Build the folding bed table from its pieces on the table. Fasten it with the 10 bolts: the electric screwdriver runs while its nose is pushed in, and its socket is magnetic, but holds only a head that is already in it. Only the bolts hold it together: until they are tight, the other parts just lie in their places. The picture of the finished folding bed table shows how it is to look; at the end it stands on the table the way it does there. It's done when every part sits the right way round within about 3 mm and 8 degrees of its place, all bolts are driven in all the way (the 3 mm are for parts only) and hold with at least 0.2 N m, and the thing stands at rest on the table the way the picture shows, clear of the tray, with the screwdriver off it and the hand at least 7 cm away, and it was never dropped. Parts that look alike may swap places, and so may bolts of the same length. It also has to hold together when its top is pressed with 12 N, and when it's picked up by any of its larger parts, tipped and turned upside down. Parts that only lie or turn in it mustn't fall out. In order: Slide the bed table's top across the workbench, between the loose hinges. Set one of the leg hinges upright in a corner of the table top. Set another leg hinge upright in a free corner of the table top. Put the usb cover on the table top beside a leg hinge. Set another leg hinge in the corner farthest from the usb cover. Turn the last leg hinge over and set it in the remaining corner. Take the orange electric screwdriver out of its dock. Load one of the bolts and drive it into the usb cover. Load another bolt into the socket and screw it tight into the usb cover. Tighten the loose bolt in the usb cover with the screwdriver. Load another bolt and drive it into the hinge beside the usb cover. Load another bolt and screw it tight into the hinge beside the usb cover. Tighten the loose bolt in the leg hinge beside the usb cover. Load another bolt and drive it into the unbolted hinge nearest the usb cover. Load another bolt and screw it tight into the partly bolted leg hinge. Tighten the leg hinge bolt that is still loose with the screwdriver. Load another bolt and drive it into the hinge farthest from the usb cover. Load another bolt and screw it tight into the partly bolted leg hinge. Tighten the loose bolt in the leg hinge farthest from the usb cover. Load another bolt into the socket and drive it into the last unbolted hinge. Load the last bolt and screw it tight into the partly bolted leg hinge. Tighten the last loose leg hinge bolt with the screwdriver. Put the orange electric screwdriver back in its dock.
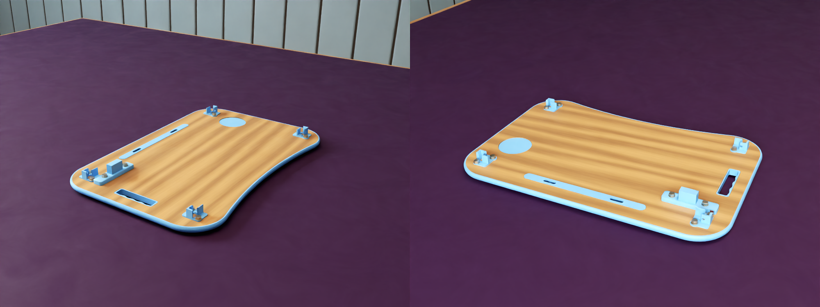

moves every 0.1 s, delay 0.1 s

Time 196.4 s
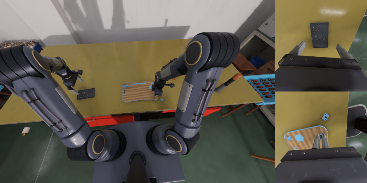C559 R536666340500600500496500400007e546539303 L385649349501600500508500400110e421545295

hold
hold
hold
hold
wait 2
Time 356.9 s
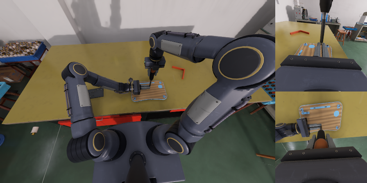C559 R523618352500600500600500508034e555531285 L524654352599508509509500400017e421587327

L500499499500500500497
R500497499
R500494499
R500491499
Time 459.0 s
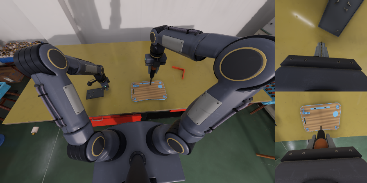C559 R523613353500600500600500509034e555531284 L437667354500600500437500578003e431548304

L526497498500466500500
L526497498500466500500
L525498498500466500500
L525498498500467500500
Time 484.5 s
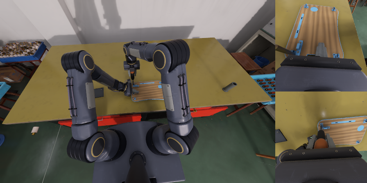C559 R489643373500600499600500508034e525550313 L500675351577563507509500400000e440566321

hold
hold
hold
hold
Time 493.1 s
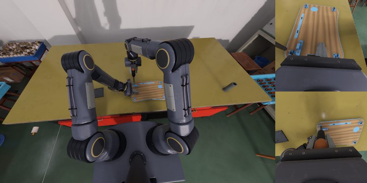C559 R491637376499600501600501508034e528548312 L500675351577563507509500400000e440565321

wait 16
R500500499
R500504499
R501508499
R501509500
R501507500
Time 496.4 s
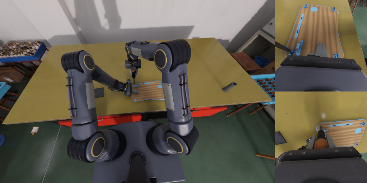C559 R491642376499600501600501508034e527550313 L500675351577563507509500400000e440566321

hold
R501500499
R501501500
hold
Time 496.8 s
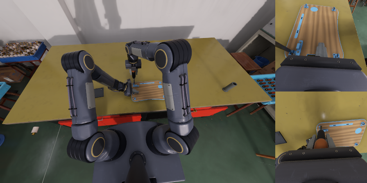C559 R491642376499600502600501508034e527550313 L500675351577563507509500400000e440566321

R500502499
R500503498
R500505498
R500505499
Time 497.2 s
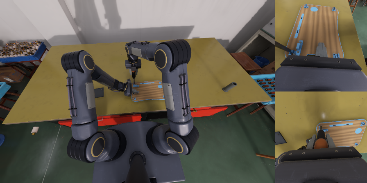C559 R491643376499600502600501508034e527550313 L500675351577563507509500400000e440566321

hold
hold
hold
hold
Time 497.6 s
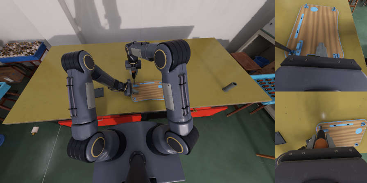C559 R491643376499600502600501508034e527550314 L500675351577563507509500400000e440566321

hold
hold
hold
hold
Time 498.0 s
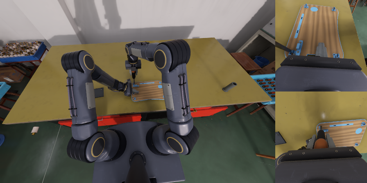C559 R491643376499600502600501508034e527550314 L500675351577563507509500400000e440566321

hold
R501503499
R501504499
R501504499
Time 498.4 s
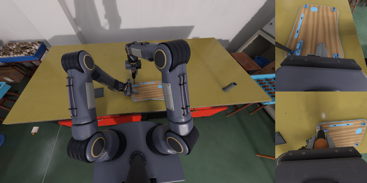C559 R491644376499600501600501508034e527550314 L500675351577563507509500400000e440566321

R500504499
hold
hold
hold
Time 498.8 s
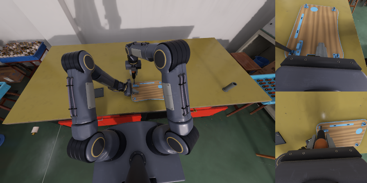C559 R491644376499600501600501508034e527551314 L500675352577563507509500400000e440566321

hold
hold
hold
R500504499
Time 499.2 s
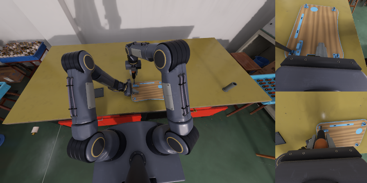C559 R491644376499600501600501508034e527551314 L500675352577563507509500400000e440566321

hold
hold
hold
hold
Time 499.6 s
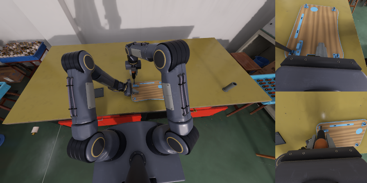C559 R491644376499600501600501508034e526551314 L500675352577563507509500400000e440566321

R501503499
hold
hold
hold
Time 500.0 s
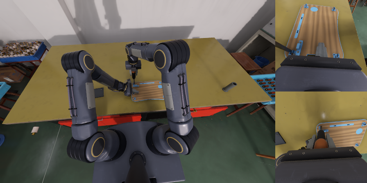C559 R491644376499600501600501508034e527551314 L500675352577563507509500400000e440566321

hold
hold
hold
hold
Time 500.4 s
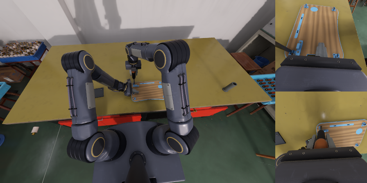C559 R491644376499600501600501508034e527551314 L500675352577563507509500400000e440566321

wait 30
R501499498
R501495498
R500492498
R500489499
R500486499
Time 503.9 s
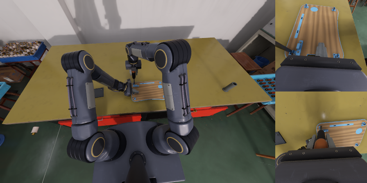C559 R491642375499600502600501508034e527550313 L500675351577563507509500400000e440565321

R500489499 L500504498
R500491499 L500500499
R502490498 L499496499500501502500
R506485495 L498488498500502503500
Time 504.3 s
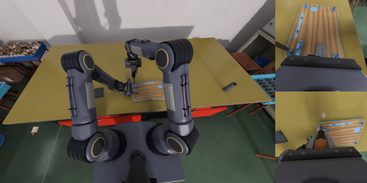C559 R491638375499600501600501508034e528548311 L500675351577564507509500400000e441564320

R512480491 L495482497500504505514
R519478486 L489482496500509509506e519480485
R526477482 L484486496500514513507
R532476478499500500500 L479490495501518518500
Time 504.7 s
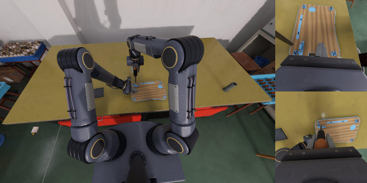C559 R498630371499600502600501508034e535541304 L496667350570572499498500400000e448555313

R535475476 L475493495503521521500
R536475474 L473495496505523522500
R534476474 L471495496507524523500
R530479477499500499500 L469496497509523523500
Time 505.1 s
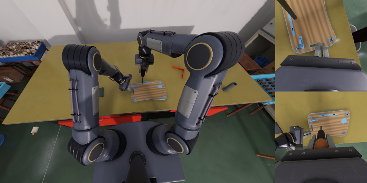C559 R513620361499600501600501508034e548534292 L485664349542590486467501406004e459550307

R526482480 L468496498511524521500
R519488486 L469498499512525518500
R512492491 L470499499511526515500
R505496496 L471500499509528510500
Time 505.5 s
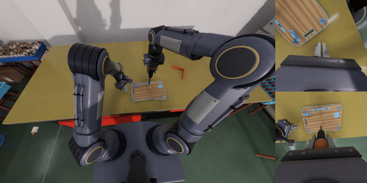C559 R522613353499600500600501508034e555531285 L472663349510599493435501424004e466546300

R501498498 L472501499507530507500
L473501498504531503500e484496500
L474500497501532501500
L473500497500533500500
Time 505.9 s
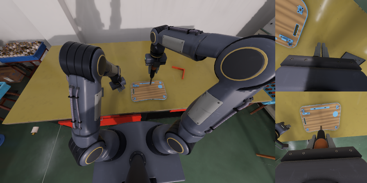C559 R523613353500600500600500508034e555531285 L460663348501600500408500462004e459543299

L475499497500533500500
L475499497500533500500
L475499496500533500500
L474499497500533500500
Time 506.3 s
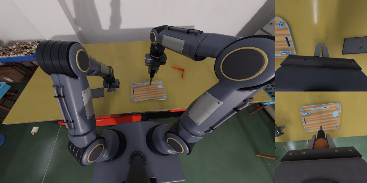C559 R523613353500600500600500508034e556531285 L449663347501600500401501511004e446543299

L475499497500533500500
L475499497500533500500
L474499497500534500500
L475499497501533500500
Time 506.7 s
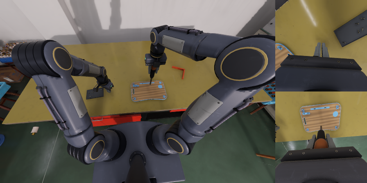C559 R523613353500600500600500508034e556531285 L438663346501600499419501558004e433543298

L476499497501532500500
L476500497500533500500
L475501498500533500500
L475503498500533500500
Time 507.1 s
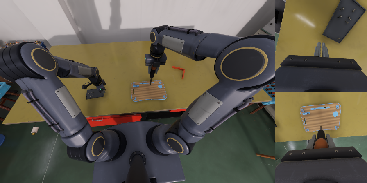C559 R523613353500600500600500508034e556531285 L427663345501600499456501590004e423544296

L476505497500534501500
L477506497500534500500
L477506497501533500500
L476507497501533500500
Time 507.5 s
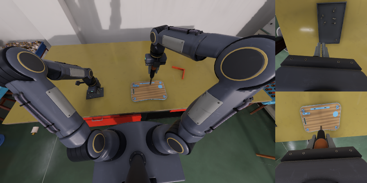C559 R523613353500600500600500508034e556531285 L416666345501600499506501600004e413547294

L476507497500532500500
L479506497500528500500
L483505497500523500500e490506499
L489503497500517500500
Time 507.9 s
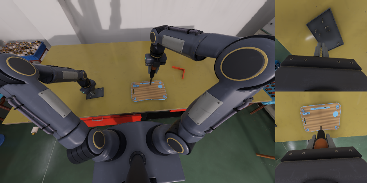C559 R524613353500600500600500508034e556531285 L406669344501600499549500587004e406551293

L493501498501511500500
hold
hold
L501499500500500501500
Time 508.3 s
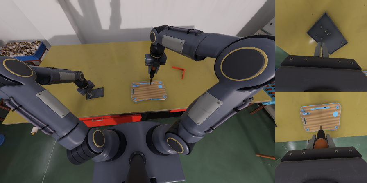C559 R524613353500600500600500508034e556531285 L404670343501600500560500580004e405551292

hold
L500499499500500500500
hold
hold
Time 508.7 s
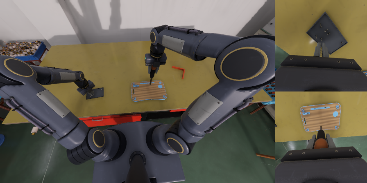C559 R523613353500600500600500508034e556531285 L403669343500600500561500580004e405551292

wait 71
L501500499
L502504499500496500500
L503509500500491500500
L503513500500489500500
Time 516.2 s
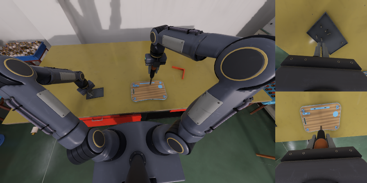C559 R524613353500600500600500508034e556531285 L404671343500600500557500582004e406552294

L502515499500490500500
L501511499500494500500
L500506500
L498502501
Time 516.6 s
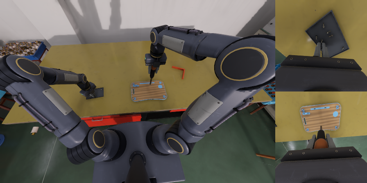C559 R524613353500600500600500508034e556531285 L405677343501600499547500588004e406555298

L494500502
L492499503
L492499503500499500505
L495499502
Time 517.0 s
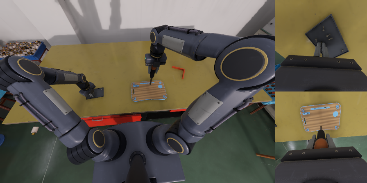C559 R524613353500600500600500508034e556531285 L402677345501600499547500588004e404556298

L498499501
hold
hold
L502500498
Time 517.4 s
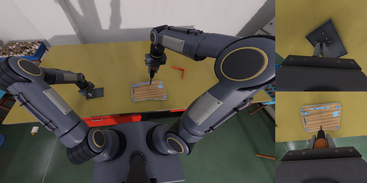C559 R524613353500600500600500508034e556531285 L401677345501600499546500589008e404556298

L503502498
L502502499
L501502499
hold
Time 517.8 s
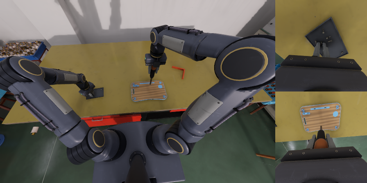C559 R524613353500600500600500508034e556531285 L401678345501600499546500589008e404557298

hold
L501501499500500500503
L501501499500500500503
L501501499500500500503
L501501498500500500503
L501500498500500500503
L500500498500500500496
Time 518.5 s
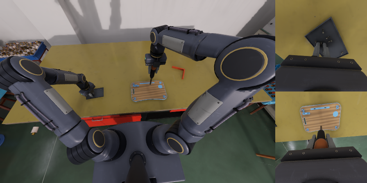C559 R523613353500600500600500508034e556531285 L401678345500600500546500589011e405556299

hold
hold
hold
hold
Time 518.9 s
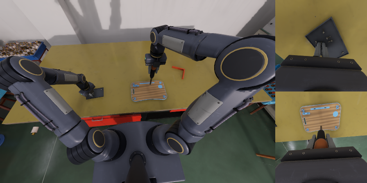C559 R523613353500600500600500508034e556531285 L401678345500600500546500589004e404556298

hold
L498501501
L495501502
L495501502
hold
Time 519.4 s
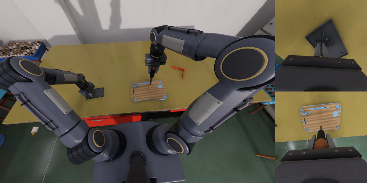C559 R523613353500600500600500508034e556531285 L400678346500600500546500589004e404557299

L498501500500500500495
hold
hold
hold
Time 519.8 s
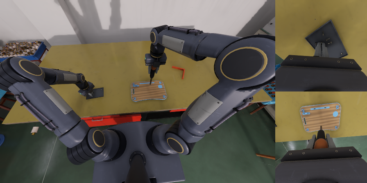C559 R523613353500600500600500508034e556531285 L400678346500600500546500589002e403557299

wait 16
L501501499500500500509
L501498499
L501494499
L502488499500498500500
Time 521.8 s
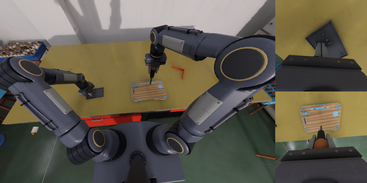C559 R524613353500600500600500508034e556531285 L400677346500600499546500589002e404556298

L504483499500496500500
L509483500500490500500
L515484501500483500509
L521488501500476500500
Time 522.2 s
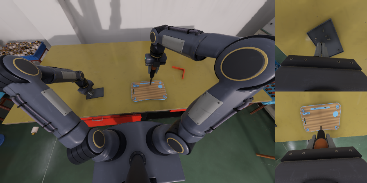C559 R524613353500600500600500508034e556531285 L403670346500600499532500595003e407552296

L527493501500470500500
L528496500500468500500
L530497499500467500500
L529497499500466500500
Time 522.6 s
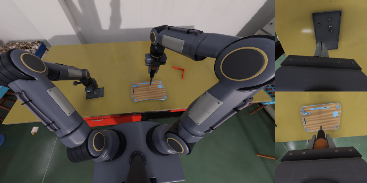C559 R523613353500600500600500508034e556531285 L415668346500600500486500599003e416548298

L530497499500466500500
L529497500500466500500
L529498500500466500500
L529498500500467500500e530496507
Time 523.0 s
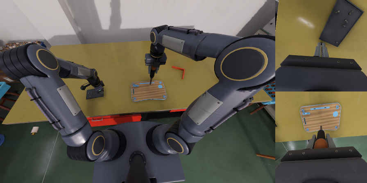C559 R523613353500600500600500508034e556531285 L428667347500600500439500579003e427546300

L530498501500466500500
L529497501500466500500
L527496500500467500500
L528496500500466500500
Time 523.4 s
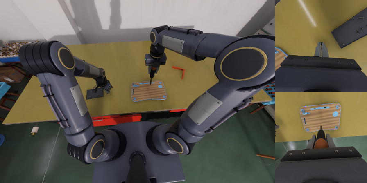C559 R523613353500600500600500508034e556531285 L441667347500600500407500538003e441544301

L528497501500467500500
L528497501500467499500
L528496501500467499500
L528497501500467500500
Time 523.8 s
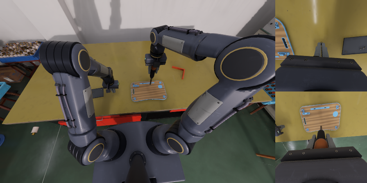C559 R523613353500600500600500508034e556531285 L453665348501600500401501488003e453544301

L529498501500467500500
L529498500499468499500
L529497500497468498500e529506497
L530496499493471495500
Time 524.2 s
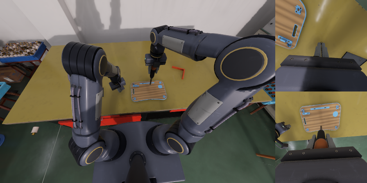C559 R523613353500600500600500508034e555531285 L465664349502600498419500442003e467546299

L532495499490475490500
L532495499487478484500
L532495498484481479500
L534495498484483476500
